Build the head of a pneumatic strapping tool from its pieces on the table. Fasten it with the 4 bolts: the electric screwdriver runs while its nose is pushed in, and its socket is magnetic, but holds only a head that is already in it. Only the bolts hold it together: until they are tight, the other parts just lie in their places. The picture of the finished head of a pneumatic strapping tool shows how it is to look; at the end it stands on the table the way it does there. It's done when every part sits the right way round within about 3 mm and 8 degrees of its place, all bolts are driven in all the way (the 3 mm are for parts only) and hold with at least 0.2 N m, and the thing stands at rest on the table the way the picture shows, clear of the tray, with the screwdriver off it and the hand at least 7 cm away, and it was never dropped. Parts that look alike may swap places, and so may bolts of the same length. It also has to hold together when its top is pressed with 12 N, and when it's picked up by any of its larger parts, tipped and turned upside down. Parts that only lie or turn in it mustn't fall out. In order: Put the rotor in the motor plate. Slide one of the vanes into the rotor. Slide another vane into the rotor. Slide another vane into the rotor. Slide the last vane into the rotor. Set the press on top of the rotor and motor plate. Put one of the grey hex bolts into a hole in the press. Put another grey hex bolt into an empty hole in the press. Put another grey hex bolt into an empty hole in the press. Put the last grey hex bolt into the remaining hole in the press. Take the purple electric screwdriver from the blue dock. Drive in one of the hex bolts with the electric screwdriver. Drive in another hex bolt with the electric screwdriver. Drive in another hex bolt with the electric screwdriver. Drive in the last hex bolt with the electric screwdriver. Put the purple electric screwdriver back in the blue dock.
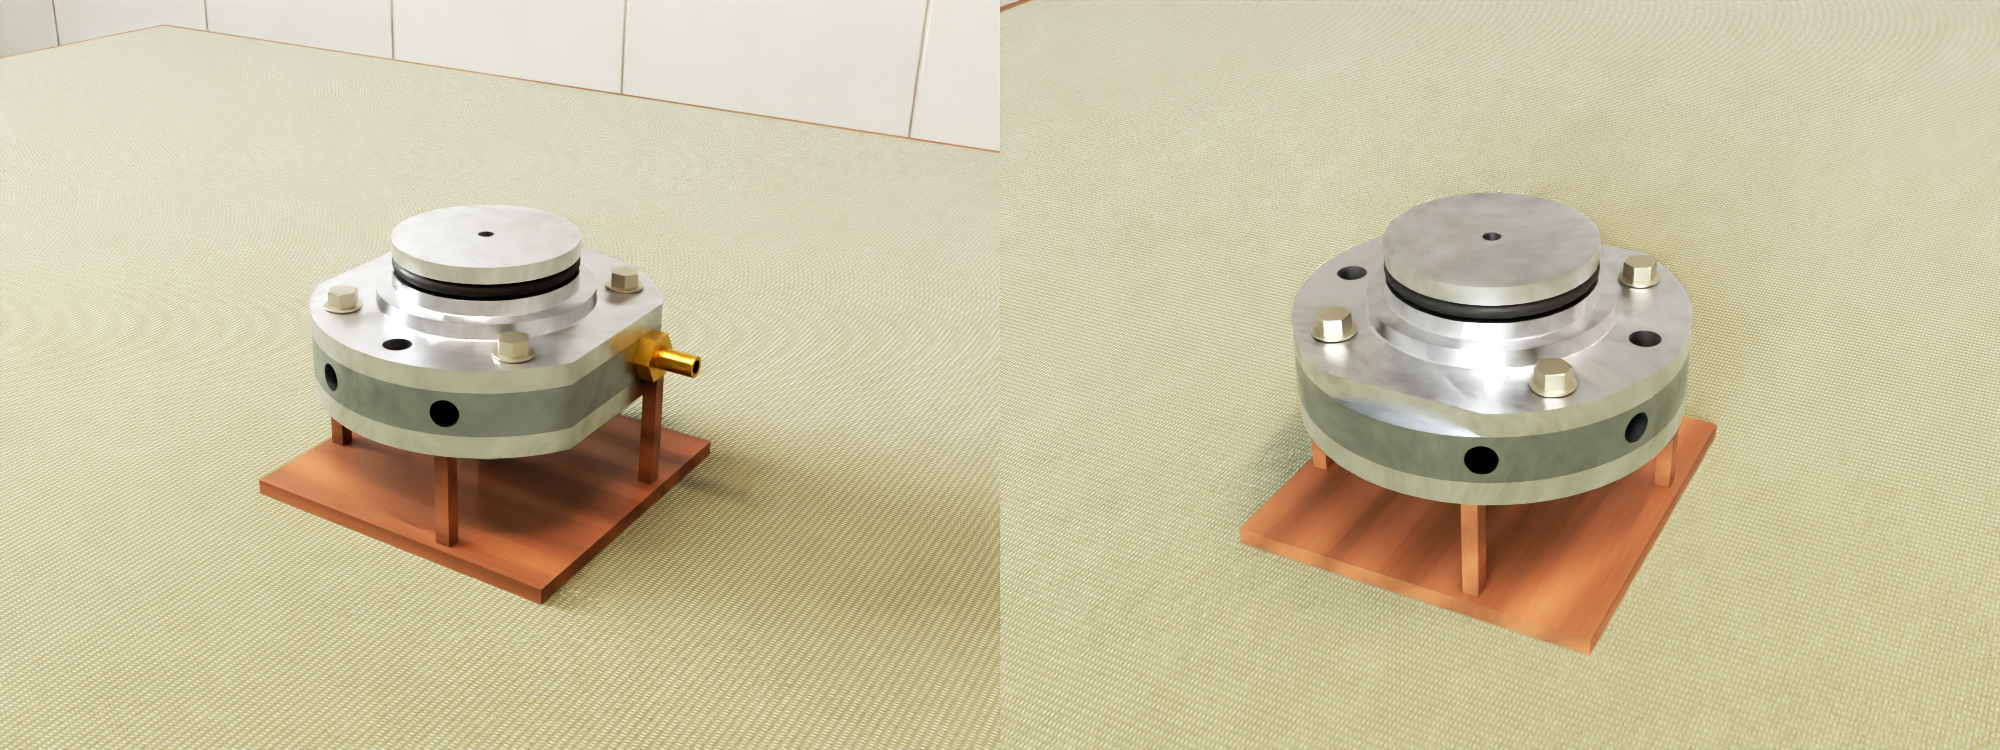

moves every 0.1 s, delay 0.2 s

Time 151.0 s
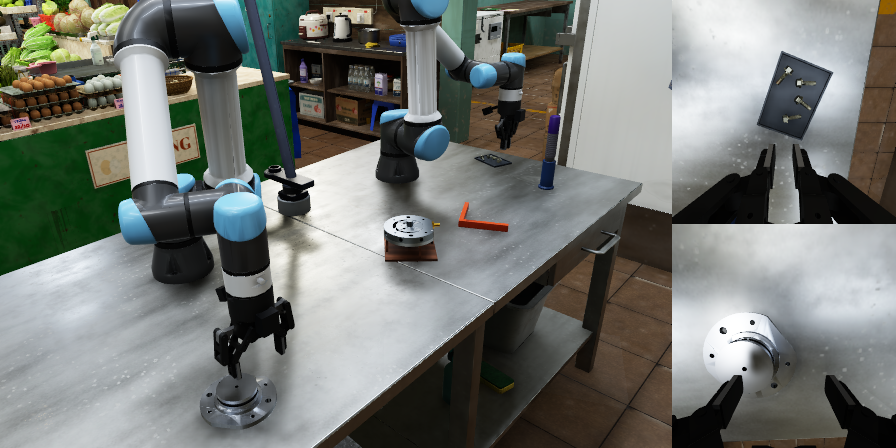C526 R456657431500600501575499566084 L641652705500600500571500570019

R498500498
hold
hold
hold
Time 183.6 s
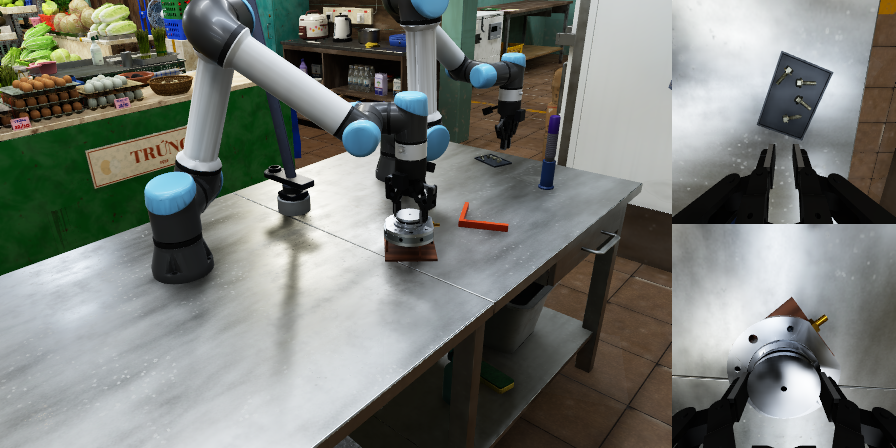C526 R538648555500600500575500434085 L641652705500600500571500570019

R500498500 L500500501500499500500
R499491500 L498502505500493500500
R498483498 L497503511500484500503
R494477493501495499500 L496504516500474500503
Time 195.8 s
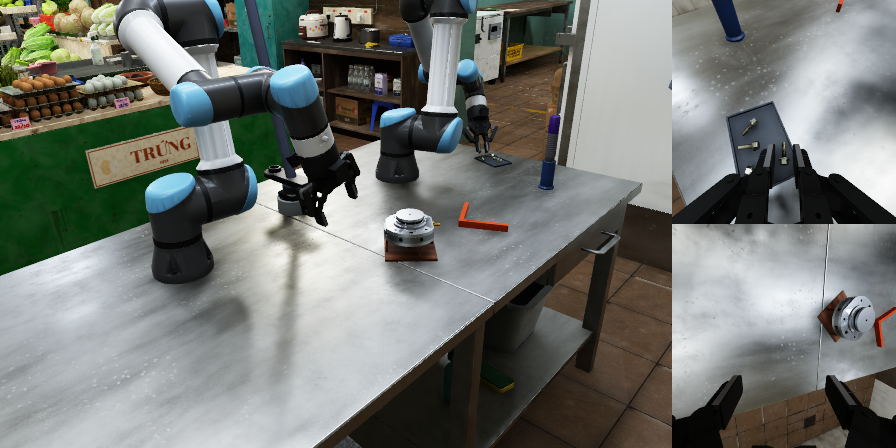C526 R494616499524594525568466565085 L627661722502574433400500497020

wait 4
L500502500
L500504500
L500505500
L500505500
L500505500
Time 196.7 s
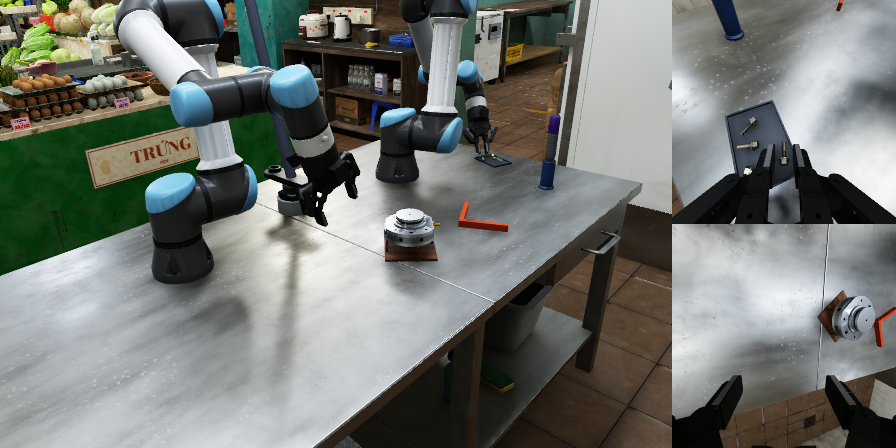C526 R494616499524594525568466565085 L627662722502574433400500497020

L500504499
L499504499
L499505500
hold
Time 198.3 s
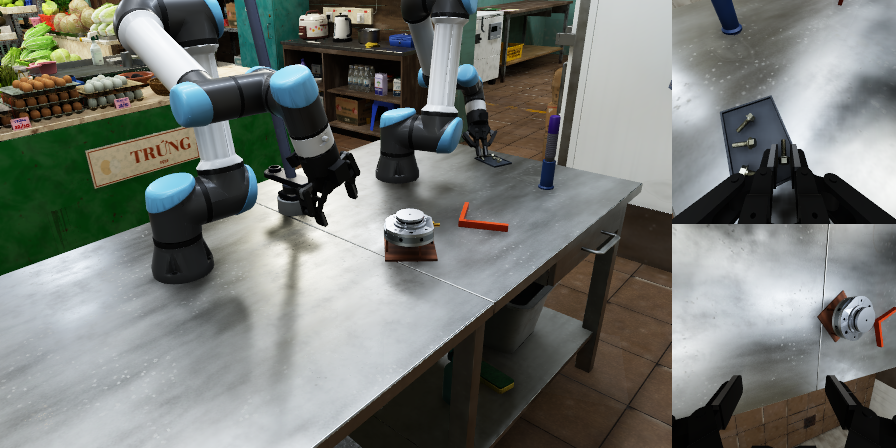C526 R494616499524594525568466565085 L626665722502574433400500497013

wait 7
L500499500
L500491499
L499482496500501499500
L495476490500506496500
L491472482500511493500
L486470473501515490500
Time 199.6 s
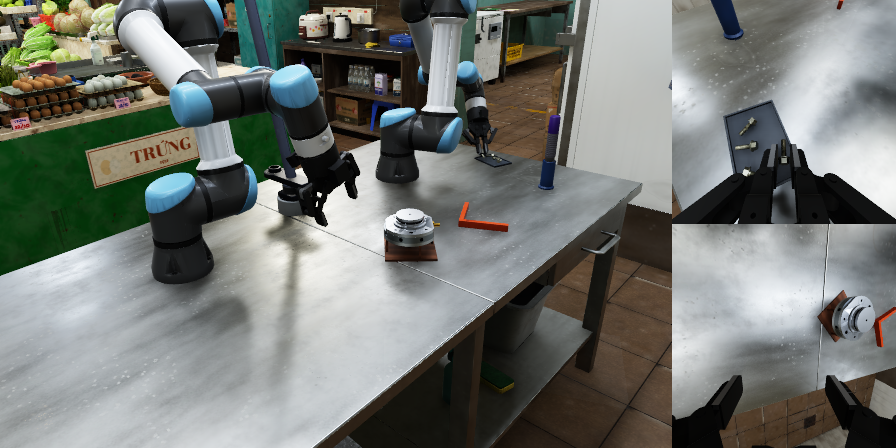C526 R494616499524594525568466565085 L626660721502574433400502499013

L483469466501518488500
L481467462500521486500
L481467462499523486500
L481468462499525485500
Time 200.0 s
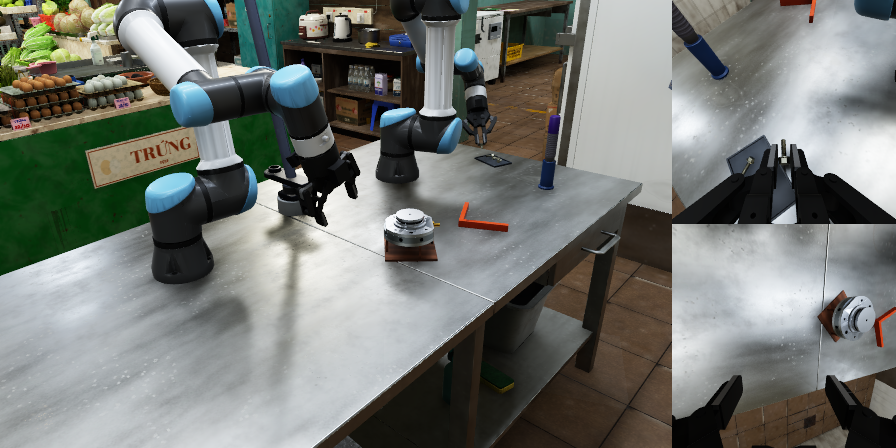C526 R494616499524594525568466565085 L620647708499576435404518522013

L481470462499527484500
L481473461498529483500
L480476460498530482500
L478481458497532481500
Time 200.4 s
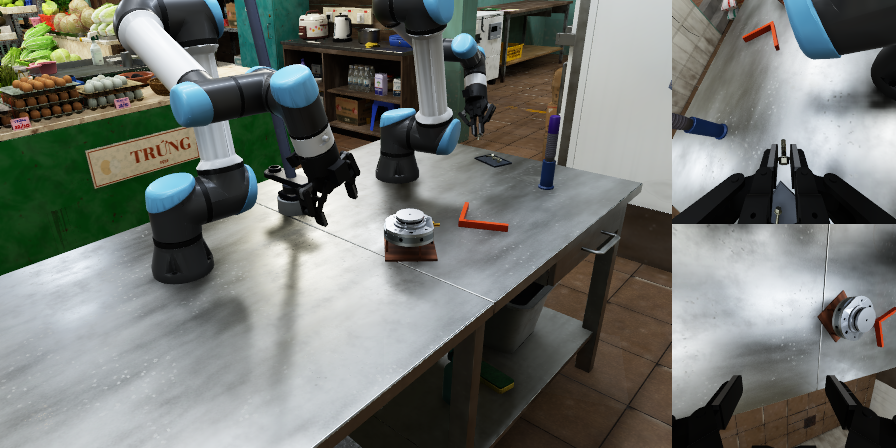C526 R494616499524594524568466565085 L611632689493578437430541559013

L476486457496532481500
L475492455496533482500
L475495453496533482500
L475497452494534482500
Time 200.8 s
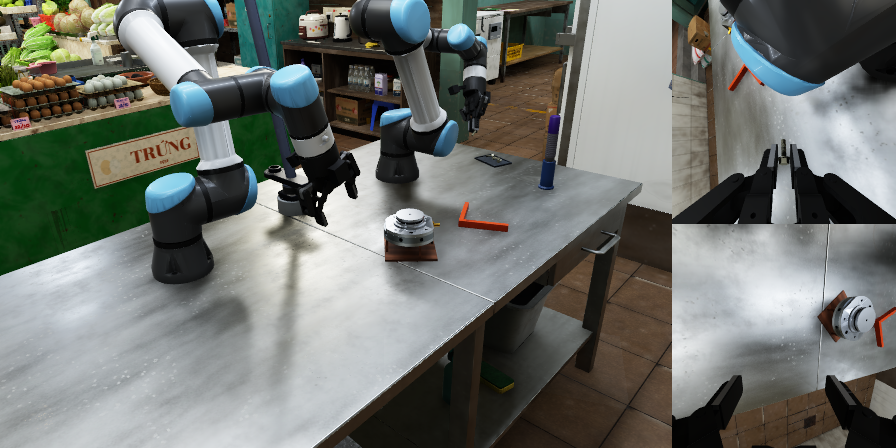C526 R494616499524594525568466565085 L603626673487579440471555578013

L476498452493534481500
L477498453493534482500
L478498454493533482500
L478499454492533483500
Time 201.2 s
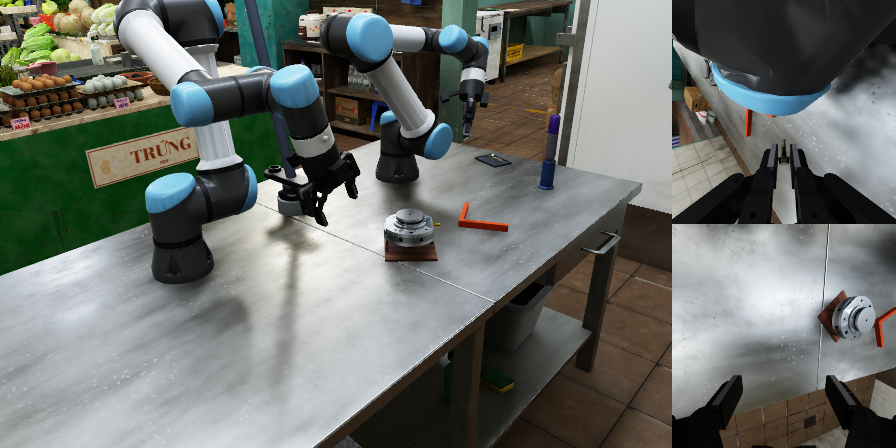C526 R494616499524594525568466565085 L593625652479580443528560575013

L478500454491533483500
L476501453490533483500
L476501453490532484500
L476501453490531485500
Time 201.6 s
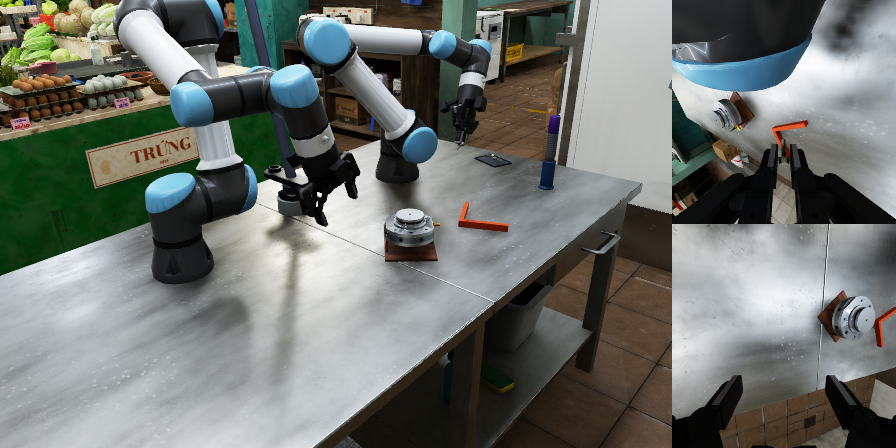C526 R494616499524594525568466565085 L583625632472580448573553543013

L477501454489530485500
L476503454488529486500
L476505453488529487500
L477507453489527488500
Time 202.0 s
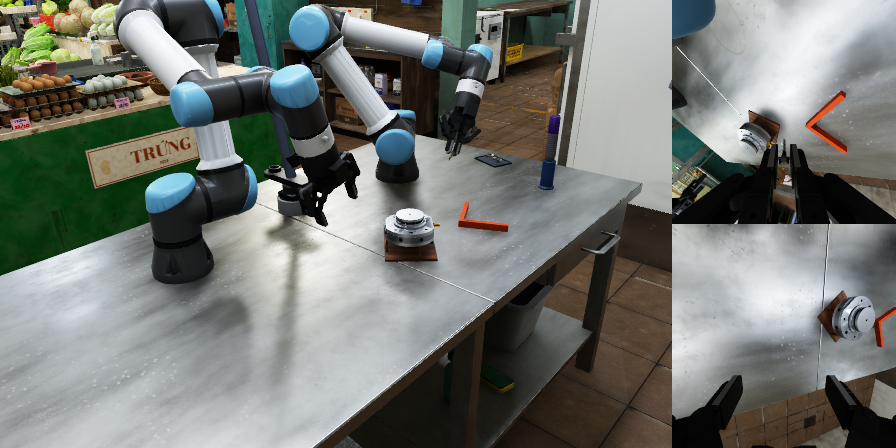C526 R494616499524594525568466565085 L574625612466581452593537496013

L477508453489526489500
L478509453488525490500
L479510453489523491500
L479511455490520492500
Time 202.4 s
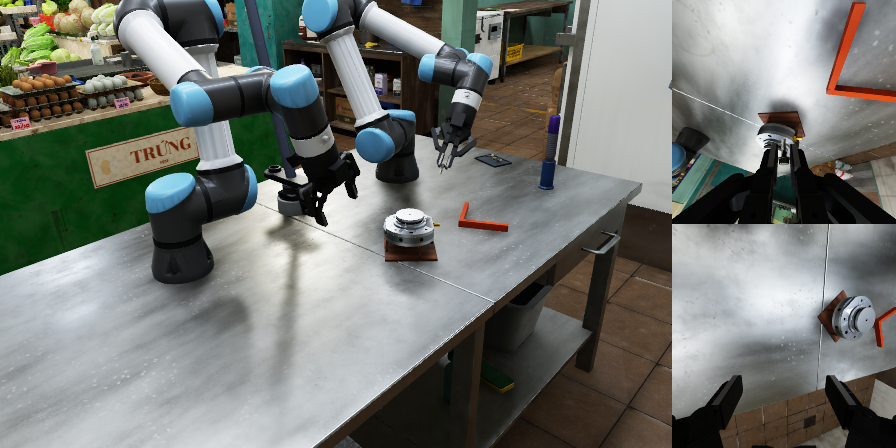C526 R494616499524594525568466565085 L564629591461581456587517454013

L480510458491517493500
L483511466492513495500
L487512477494509497500
L491510486
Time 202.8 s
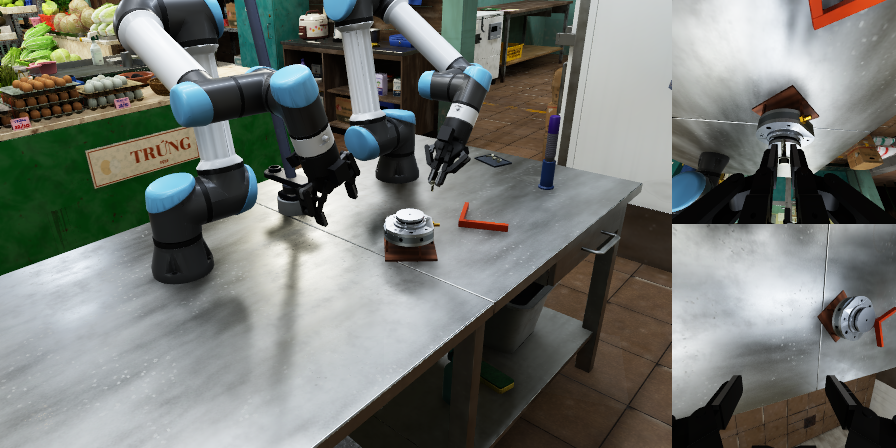C526 R494616499524594524568466565085 L555634571457580459569500428013

L494508491498501500500
L496506495
L497504497500500500500
L499502499
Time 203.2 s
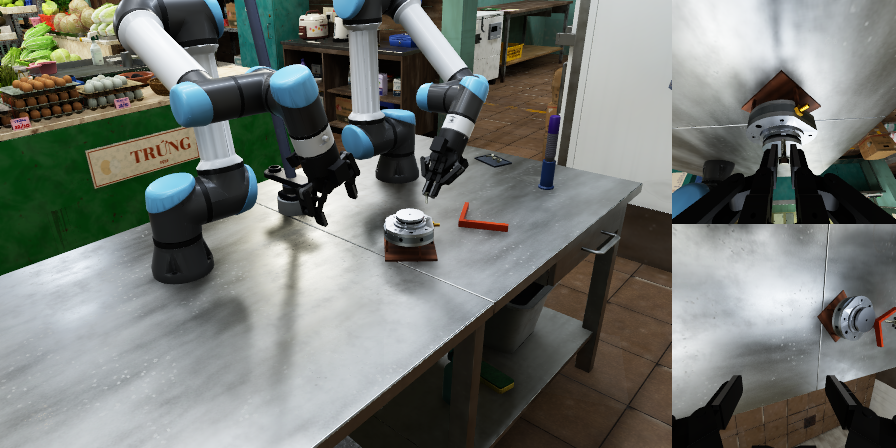C526 R494616498524594525568466565085 L552637567457580458566497425013

hold
hold
hold
hold
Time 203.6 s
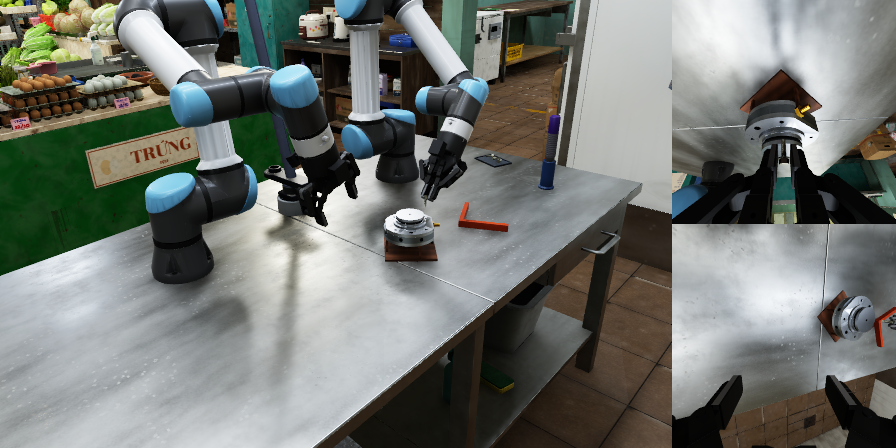C526 R494616499524594525568466565085 L551638567457580458566497425013

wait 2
L500501500
L499506499
L497516499
L497520499
L498513500
hold
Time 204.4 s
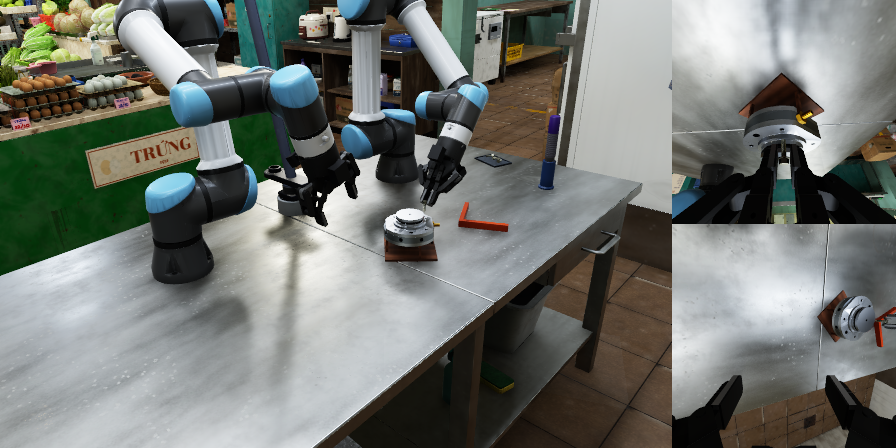C526 R494616499524594525568466565085 L551644566457580458566497425013

L500500500
L500500500500501500500
hold
L500502500
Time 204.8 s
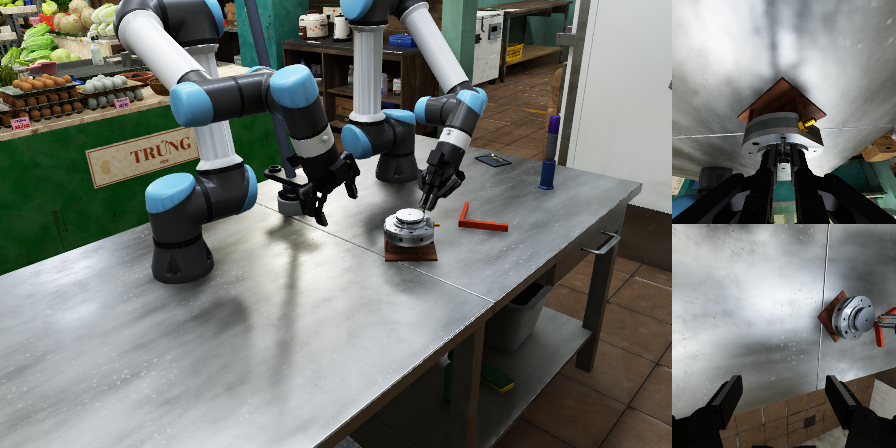C526 R494616498524594525568466565085 L550645566456580458566497425013

L500505500
L500506500
L500503500499500500500
hold
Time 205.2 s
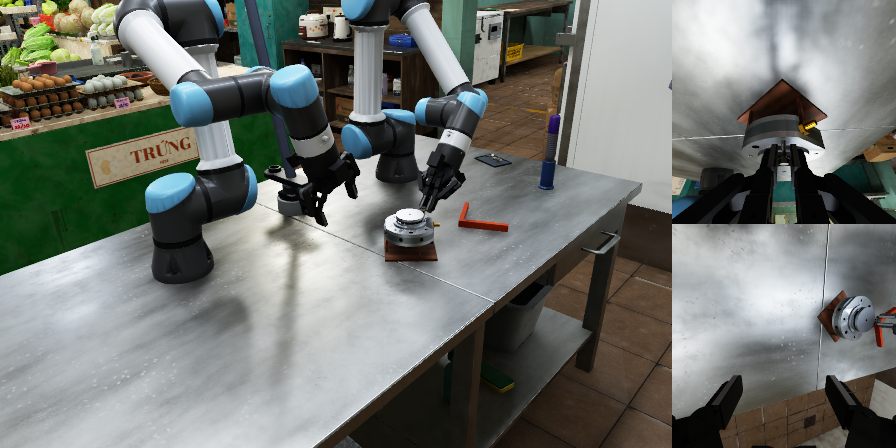C526 R494616499524594525568466565085 L550646566456580458566497425013

L500500500
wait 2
L500501500
L500502500
L500502500
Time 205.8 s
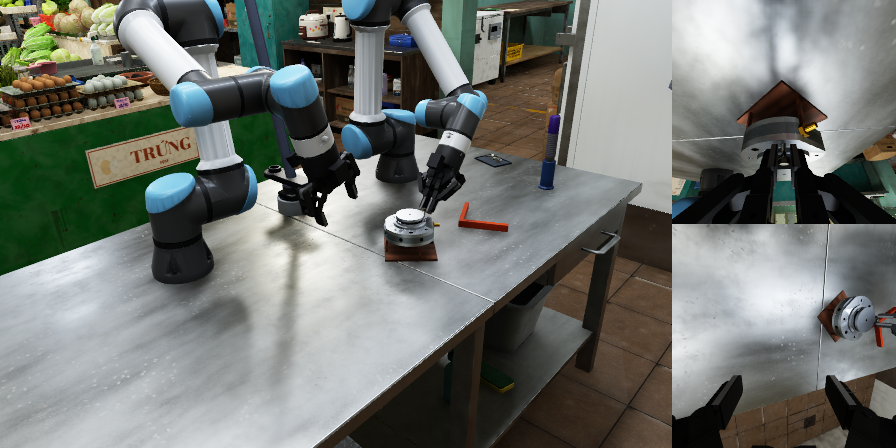C526 R494616499524594525568466565085 L551647566456579458566496425013

hold
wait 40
L500500500500500500514
L500500500500500500506
hold
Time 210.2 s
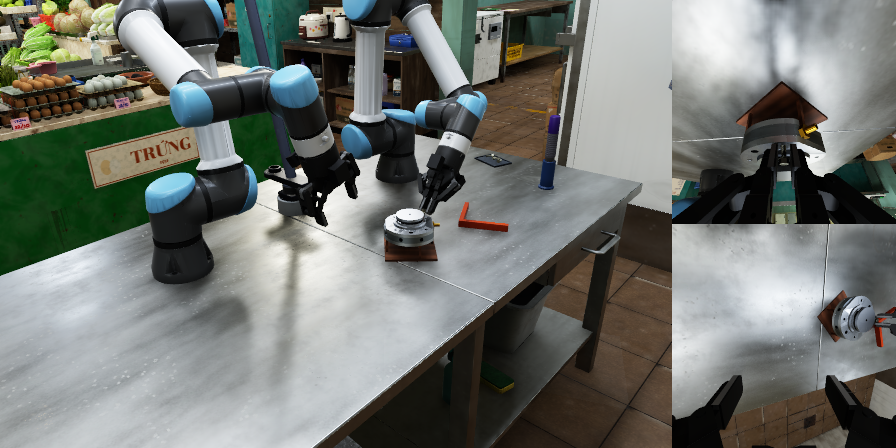C526 R494616499524594525568466565085 L551647566456579458566496425013

hold
hold
L502494503
L506487507
